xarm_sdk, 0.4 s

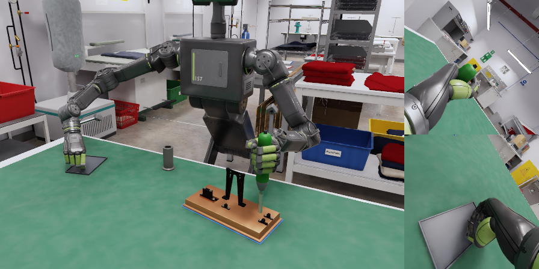R 504 -334 1, 0 0 -100, 62 78 0, 3, tips 17 34 106, 18 60 108, 7 43 74, -10 40 66, -21 39 59. L 597 339 245, 85 -52 7, -51 -85 -13, 0, tips 35 -63 103, 20 -36 70, 5 -35 69, -9 -31 65, -22 -30 63. Base. Camera 1270 567 562, -83 -42 -36, -46 89 1
right.set_servo_cartesian([504.1, -333.9, 1.2, 179.8, -0.2, 141.4])
right.set_gripper_position(27)
right.move_thumb(17.3, 33.7, 106.1)
right.move_index(18.1, 60.4, 108.0)
right.move_middle(6.7, 42.9, 73.9)
right.move_ring(-9.5, 40.4, 66.1)
right.move_little(-21.0, 39.2, 59.4)
left.set_servo_cartesian([596.8, 338.9, 245.1, -63.1, -81.7, -148.1])
left.set_gripper_position(0)
left.move_thumb(35.4, -63.2, 102.8)
left.move_index(19.8, -36.1, 69.6)
left.move_middle(5.4, -34.6, 69.3)
left.move_ring(-9.3, -30.8, 64.8)
left.move_little(-21.7, -29.6, 62.9)
base.move(0.0, 0.0, 0.0)

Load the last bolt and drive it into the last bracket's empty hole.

right.set_servo_cartesian([505.2, -333.9, -2.0, 179.8, -0.1, 141.4])
right.set_gripper_position(28)
right.move_thumb(17.4, 33.1, 106.7)
right.move_index(18.1, 60.4, 107.9)
right.move_middle(6.6, 43.0, 74.1)
right.move_ring(-9.6, 40.4, 66.2)
right.move_little(-21.6, 39.1, 59.4)
left.set_servo_cartesian([596.8, 338.8, 245.7, -65.3, -81.8, -145.9])
left.move_thumb(34.3, -65.5, 101.2)
left.move_index(20.8, -44.0, 55.6)
left.move_middle(4.7, -46.6, 59.3)
left.move_ring(-10.3, -43.8, 53.8)
left.move_little(-21.7, -39.6, 47.9)
base.move(0.0, -0.1, 0.0)
